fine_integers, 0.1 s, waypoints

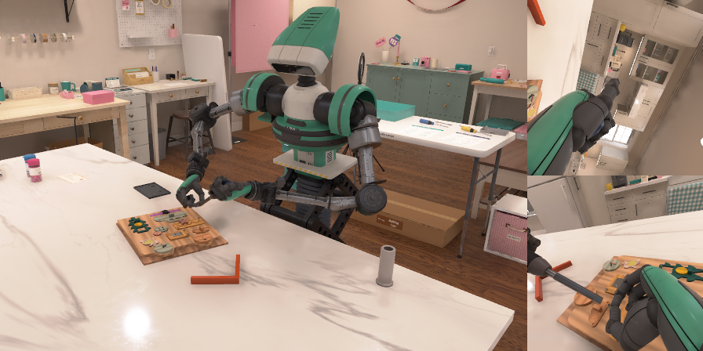R 489 -106 76, 13 75 -64, 99 -11 8, 0, tips 18 39 106, 20 51 108, 7 44 65, -10 42 58, -21 41 53. L 533 31 251, 49 -50 72, -87 -25 42, 0, tips 58 -99 79, 22 -42 77, 5 -41 77, -11 -34 71, -28 -43 74. Base. Camera 1409 1031 713, -70 -63 -34, -68 74 2
48942,-10565,7601,-18018,-16800,-9151,0,1755,3907,10600,1981,5144,10773,673,4381,6527,-984,4152,5827,-2146,4082,5297,53329,3080,25078,8617,-666,16118,0,5785,-9878,7856,2152,-4211,7715,468,-4138,7738,-1128,-3356,7116,-2838,-4310,7419,0,0,0

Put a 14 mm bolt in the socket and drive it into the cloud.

48929,-10550,7616,-18019,-16814,-9152,12,1815,4089,10507,2024,4797,10555,670,4384,6609,-1033,4086,5916,-2049,3990,5352,53296,2820,24927,8638,-579,16019,0,6388,-9613,7931,2155,-4246,7247,469,-4173,7272,-1129,-3383,6695,-2843,-4355,7308,14,28,-1
